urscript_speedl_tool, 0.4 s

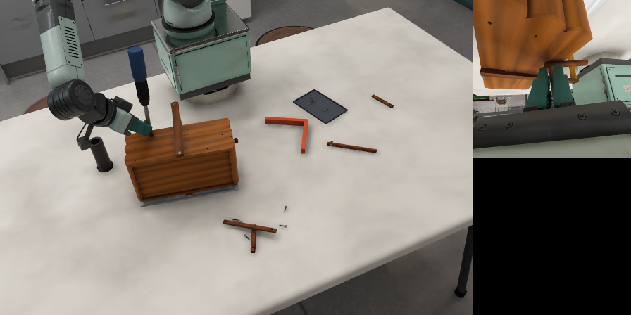R -292 732 858, 45 77 44, -73 3 69, 10. Camera 920, -5 70 71, 100 8 0

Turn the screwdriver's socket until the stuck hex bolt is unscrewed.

speedl(in_tool([0.000, -0.006, 0.001, -0.41, -0.05, -0.52]), a=5)
rq_move(255)
